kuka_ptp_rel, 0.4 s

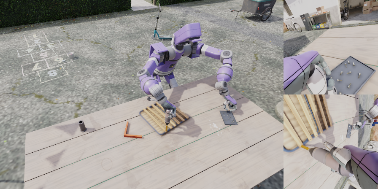R joints 114 53 -55 54 95 -75 -122, 692 -427 185, 73 -21 -65, -8 92 -39, 0, tips 70 93 79, 21 46 92, 5 41 77, -13 44 52. L joints 130 26 -118 81 54 -62 123, 691 135 30, 22 -21 -95, -71 -70 0, 5, tips 18 -33 107, 18 -61 108, 7 -44 74, -10 -40 66. Torso joints 304. Base. Camera 1320 -912 1063, -70 31 -64, 42 91 -1

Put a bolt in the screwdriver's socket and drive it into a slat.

R: PTP_REL {A1 -0.44, A2 0.51, A3 0.09, A4 1.31, A5 0.01, A6 0.23, A7 0.75}
L: GRIP(4.8)
